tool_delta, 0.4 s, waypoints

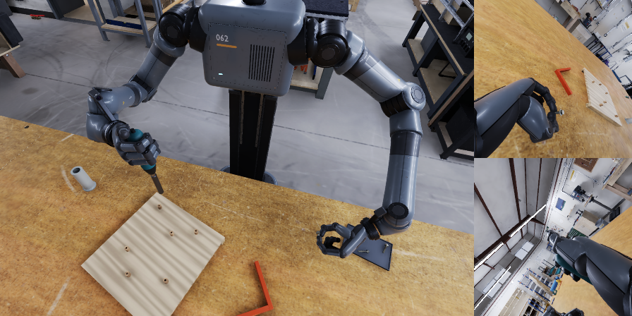R -153 348 353, 97 -22 3, 1 -8 -100, 0, tips 68 94 79, 25 52 88, 6 47 84, -13 44 80. L 259 700 280, -85 32 42, 27 -41 87, 0, tips 17 -39 107, 24 -52 109, 6 -44 70, -13 -41 62. Base. Camera 1542, 1 76 65, 100 -2 0

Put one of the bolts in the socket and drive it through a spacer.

R493530564502499501500t498501501i500499495m500499495r500499496 L537488560517527493500t501497499i500505497m500500500r500500501 B500500499
